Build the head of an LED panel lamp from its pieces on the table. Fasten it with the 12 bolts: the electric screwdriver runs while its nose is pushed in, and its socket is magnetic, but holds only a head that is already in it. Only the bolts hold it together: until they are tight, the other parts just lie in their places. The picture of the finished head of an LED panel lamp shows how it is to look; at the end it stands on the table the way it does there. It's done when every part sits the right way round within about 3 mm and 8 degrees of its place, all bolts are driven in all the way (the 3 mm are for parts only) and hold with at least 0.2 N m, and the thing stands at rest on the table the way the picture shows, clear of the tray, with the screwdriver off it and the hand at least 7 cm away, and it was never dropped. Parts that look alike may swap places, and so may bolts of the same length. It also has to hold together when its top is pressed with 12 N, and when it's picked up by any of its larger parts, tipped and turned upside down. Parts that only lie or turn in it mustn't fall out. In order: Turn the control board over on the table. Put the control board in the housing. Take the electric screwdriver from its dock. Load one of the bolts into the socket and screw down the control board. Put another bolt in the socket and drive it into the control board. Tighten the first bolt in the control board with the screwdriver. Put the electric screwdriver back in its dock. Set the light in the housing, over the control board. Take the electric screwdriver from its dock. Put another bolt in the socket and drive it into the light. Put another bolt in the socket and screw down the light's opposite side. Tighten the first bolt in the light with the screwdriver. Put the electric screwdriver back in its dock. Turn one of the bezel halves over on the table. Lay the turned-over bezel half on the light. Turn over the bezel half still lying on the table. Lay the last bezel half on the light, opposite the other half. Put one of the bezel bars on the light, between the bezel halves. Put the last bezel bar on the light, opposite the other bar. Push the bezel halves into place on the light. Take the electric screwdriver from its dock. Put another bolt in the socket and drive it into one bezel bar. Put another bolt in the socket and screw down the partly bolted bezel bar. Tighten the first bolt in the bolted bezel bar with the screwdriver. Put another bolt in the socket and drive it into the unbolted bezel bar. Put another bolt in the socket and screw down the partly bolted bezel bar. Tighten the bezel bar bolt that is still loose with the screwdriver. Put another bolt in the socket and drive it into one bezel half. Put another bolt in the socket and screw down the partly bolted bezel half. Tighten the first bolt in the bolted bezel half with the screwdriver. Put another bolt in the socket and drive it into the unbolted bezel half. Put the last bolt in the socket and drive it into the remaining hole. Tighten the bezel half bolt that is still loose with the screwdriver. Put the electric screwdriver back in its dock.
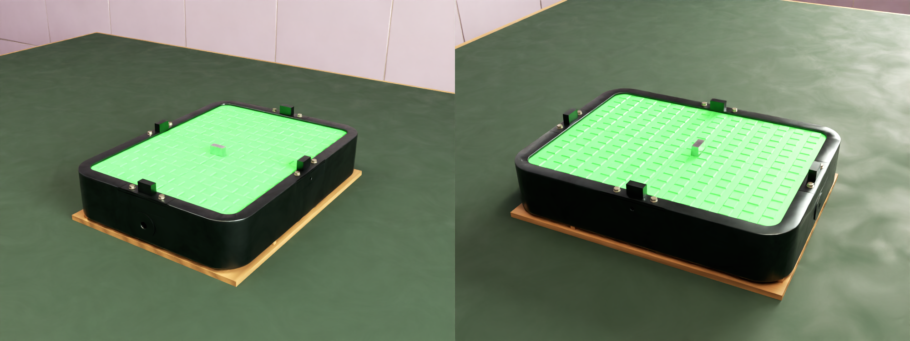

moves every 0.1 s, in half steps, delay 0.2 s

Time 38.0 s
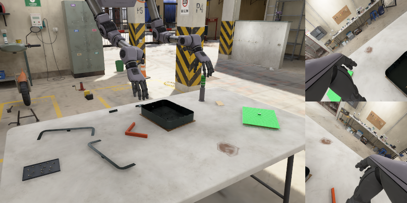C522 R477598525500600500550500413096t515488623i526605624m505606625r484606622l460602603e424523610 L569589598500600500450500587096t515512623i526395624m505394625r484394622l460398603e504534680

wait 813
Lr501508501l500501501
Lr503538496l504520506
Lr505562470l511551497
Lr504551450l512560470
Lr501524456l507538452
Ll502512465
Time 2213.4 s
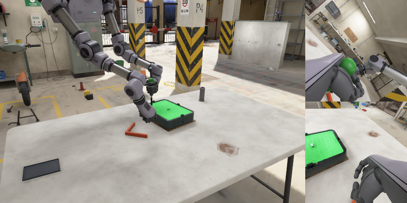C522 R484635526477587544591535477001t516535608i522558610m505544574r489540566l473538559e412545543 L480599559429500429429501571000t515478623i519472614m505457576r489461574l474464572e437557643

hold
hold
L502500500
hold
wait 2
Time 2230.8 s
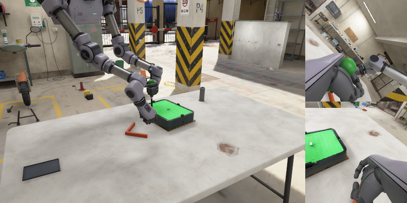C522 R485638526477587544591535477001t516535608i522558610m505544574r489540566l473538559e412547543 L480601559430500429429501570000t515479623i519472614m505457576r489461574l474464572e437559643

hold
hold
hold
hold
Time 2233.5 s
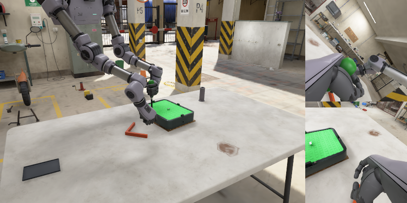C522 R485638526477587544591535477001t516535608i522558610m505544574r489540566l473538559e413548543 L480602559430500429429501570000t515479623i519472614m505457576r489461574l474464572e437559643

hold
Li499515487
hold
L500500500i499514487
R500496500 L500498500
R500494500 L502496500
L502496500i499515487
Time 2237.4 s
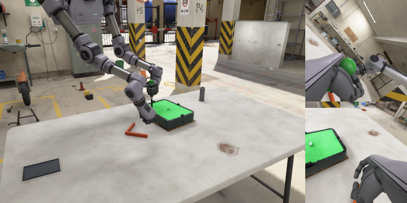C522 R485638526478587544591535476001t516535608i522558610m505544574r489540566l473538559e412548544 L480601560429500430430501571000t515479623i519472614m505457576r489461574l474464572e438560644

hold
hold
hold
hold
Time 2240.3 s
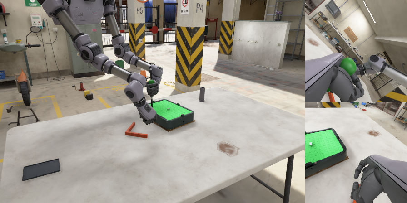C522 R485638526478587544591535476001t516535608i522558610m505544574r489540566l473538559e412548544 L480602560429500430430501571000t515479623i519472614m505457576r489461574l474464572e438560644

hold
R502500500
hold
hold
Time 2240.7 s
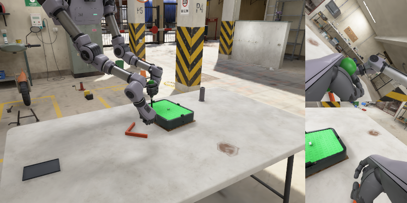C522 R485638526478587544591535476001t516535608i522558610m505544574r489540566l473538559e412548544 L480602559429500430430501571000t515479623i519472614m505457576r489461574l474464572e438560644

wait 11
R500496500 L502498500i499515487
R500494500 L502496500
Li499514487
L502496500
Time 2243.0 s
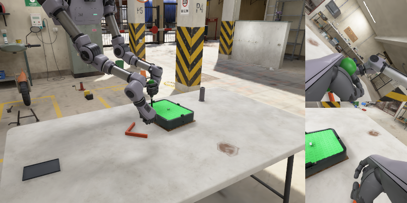C522 R485638526478587544591535476001t516535608i522558610m505544574r489540566l473538559e412549545 L480601560429500430430501571000t515478623i519472614m505457576r489461574l474464572e437560644

hold
hold
hold
hold
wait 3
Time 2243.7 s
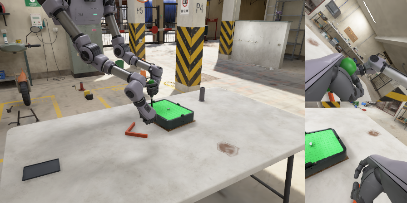C522 R485638526478587544591535476001t516535608i522558610m505544574r489540566l473538559e412549545 L480601560429500430430501571000t515478623i519472614m505457576r489461574l474464572e437560644

hold
hold
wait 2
Li499514487
hold
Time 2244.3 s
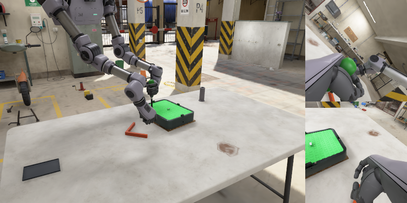C522 R485638526478587544591535476001t516535608i522558610m505544574r489540566l473538559e412549545 L480601560429500430430501571000t515479623i519472614m505457576r489461574l474464572e437560644

hold
Li499515487
B500503497
B500505495
Li499515487
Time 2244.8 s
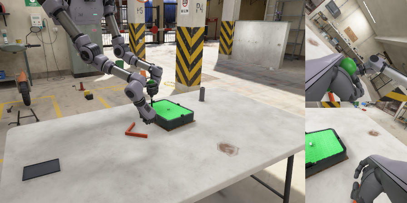C522 R485638526478587544591535476001t516535608i522558610m505544574r489540566l473538559e412549545 L480601560429500430430501571000t515478623i519472614m505457576r489461574l474464572e438560644

hold
hold
hold
hold
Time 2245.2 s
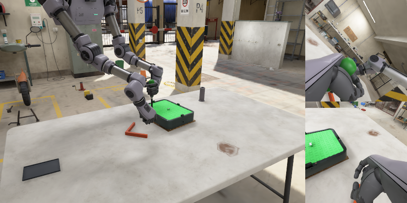C522 R484638526478587544590535476001t516535608i522558610m505544574r489540566l473538559e412549546 L480601560428500430430501572000t515478623i519472615m505457576r489461574l474464572e438560645

hold
hold
hold
hold
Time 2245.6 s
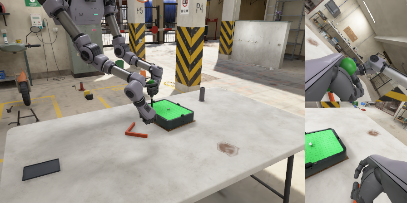C522 R484638526478587544590535476001t516535608i522558610m505544574r489540566l473538559e412549545 L480601560428500430430501572000t515478623i519472615m505457576r489461574l474464572e438560645

hold
hold
hold
hold
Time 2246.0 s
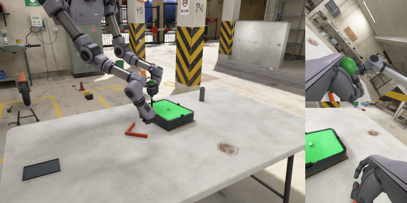C522 R484638526478587544590535476001t516535608i522558610m505544574r489540566l473538559e412549545 L480601560428500430430501572000t515478623i519472614m505457576r489461574l474464572e438560645

hold
hold
hold
hold
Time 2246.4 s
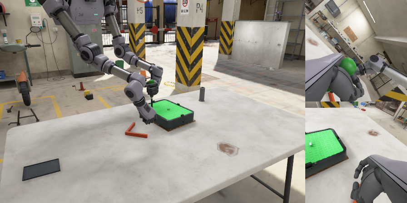C522 R485638526478587544590535476001t516535608i522558610m505544574r489540566l473538559e412549545 L480601560428500430430501572000t515478623i519472614m505457576r489461574l474464572e438560645

hold
hold
hold
hold
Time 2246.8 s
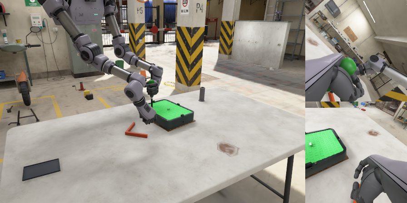C522 R484638526478587544590535476001t516535608i522558610m505544574r489540566l473538559e412549545 L480601560428500430430501572000t515478623i519472614m505457576r489461574l474464572e438560645

hold
hold
hold
hold
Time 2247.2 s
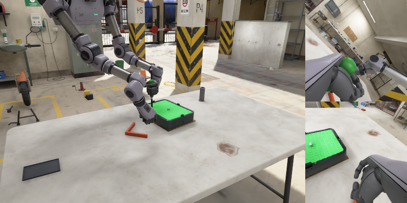C522 R484638526478587544590535476001t516535608i522558610m505544574r489540566l473538559e412549545 L480601560428500430430501572000t515479623i519472614m505457576r489461574l474464572e438560645

hold
hold
hold
hold
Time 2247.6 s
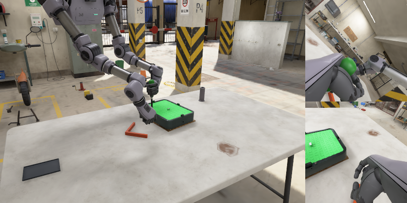C522 R484638526478587544590535476001t516535608i522558610m505544574r489540566l473538559e412549545 L480601560428500430430501572000t515479623i519472614m505457576r489461574l474464572e438560645

hold
hold
R500502500 L500502500
R500504500e500504500 L500504500
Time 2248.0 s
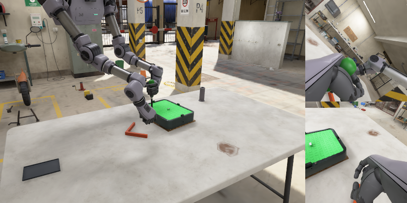C522 R485638526478587544590535476001t516535608i522558610m505544574r489540566l473538559e412549545 L480601560428500430430501572000t515479623i519472614m505457576r489461574l474464572e438560645

R502504500
L502502500
R502500500
hold
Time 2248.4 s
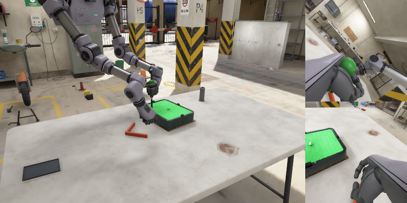C522 R484638526478587544590535476001t516535608i522558610m505544574r489540566l473538559e412549545 L480602560428500430430501572000t515479623i519472614m505457576r489461574l474464572e438561645

hold
R500500500
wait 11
L501500502
R500496500 L501496502
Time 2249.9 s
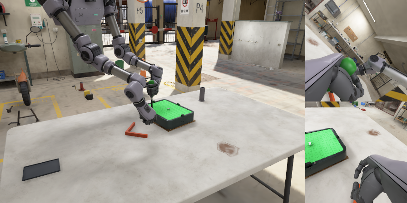C522 R485638526478587544590535476001t516535608i522558610m505544574r489540566l473538559e412549545 L480602559428500430430501572000t515479623i519472614m505457576r489461574l474464572e438561644

R500494500 L501494502
hold
hold
hold
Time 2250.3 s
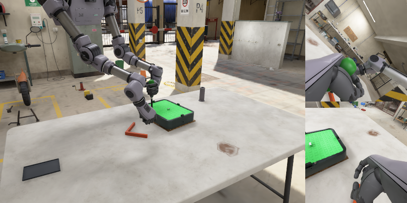C522 R484638526478587544590535476001t516535608i522558610m505544574r489540566l473538559e411549546 L480601560428500430430501572000t515479623i519472614m505457576r489461574l474464572e438561645

hold
hold
hold
hold
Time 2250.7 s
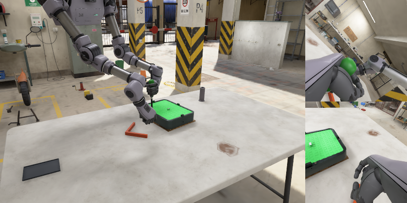C522 R484638526478587544590535476001t516535608i522558610m505544574r489540566l473538559e411549546 L480601560428500430430501572000t515479623i519472614m505457576r489461574l474464572e438561645

hold
hold
hold
hold
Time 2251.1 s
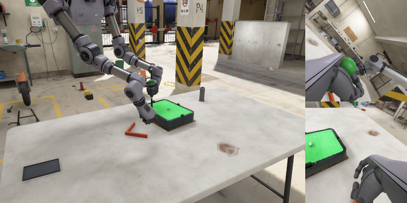C522 R484638526478587544590535476001t516535608i522558610m505544574r489540566l473538559e411549546 L480601560428500430430501572000t515479623i519472614m505457576r489461574l474464572e438561645

hold
hold
hold
hold
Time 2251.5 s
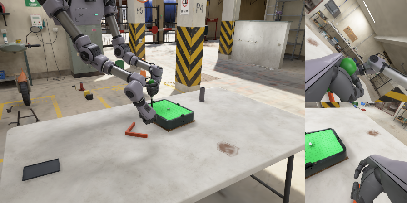C522 R484638526478587544590535476001t516535608i522558610m505544574r489540566l473538559e411549546 L480601560428500430430501572000t515479623i519472614m505457576r489461574l474464572e438561645

hold
hold
hold
hold
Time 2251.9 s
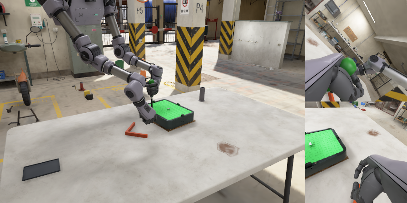C522 R484638526478587544590535476001t516535608i522558610m505544574r489540566l473538559e411549546 L480601560428500430430501572000t515479623i519472614m505457576r489461574l474464572e438561645

hold
hold
hold
hold
